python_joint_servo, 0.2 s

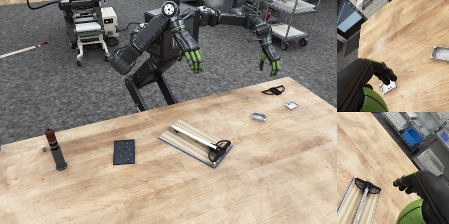R joints 86 58 -38 112 -104 111 -138, 438 -295 378, 0 0 -100, 100 0 0, 96, tips 15 -12 123, 21 106 124, 4 106 125, -13 107 122, -28 104 102. L joints 76 56 -69 109 62 -74 43, 528 229 185, 0 0 -100, -99 16 0, 60, tips 15 -12 124, 24 -86 125, 7 -88 125, -10 -40 65, -21 -39 58. Torso joints 364. Base. Camera 1116 -1031 907, -58 53 -62, 67 74 1
right.servo_j([1.495, 1.008, -0.667, 1.963, -1.822, 1.939, -2.401])
right.gripper.move(0.096)
right.move_thumb(0.015, -0.012, 0.123)
right.move_index(0.021, 0.106, 0.124)
right.move_middle(0.004, 0.106, 0.125)
right.move_ring(-0.013, 0.107, 0.122)
right.move_little(-0.028, 0.104, 0.102)
left.servo_j([1.335, 0.977, -1.202, 1.896, 1.075, -1.286, 0.744])
left.gripper.move(0.060)
left.move_thumb(0.015, -0.012, 0.124)
left.move_index(0.024, -0.086, 0.125)
left.move_middle(0.007, -0.088, 0.125)
left.move_ring(-0.010, -0.040, 0.065)
left.move_little(-0.021, -0.039, 0.058)
torso.move(0.364)
base.move(0.000, 0.000, 0.000)

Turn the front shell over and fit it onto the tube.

left.servo_j([1.243, 1.055, -1.209, 1.845, 1.085, -1.140, 0.615])
left.gripper.move(0.064)
left.move_thumb(0.015, -0.007, 0.124)
left.move_middle(0.006, -0.086, 0.125)
left.move_ring(-0.010, -0.040, 0.066)
left.move_little(-0.021, -0.039, 0.059)
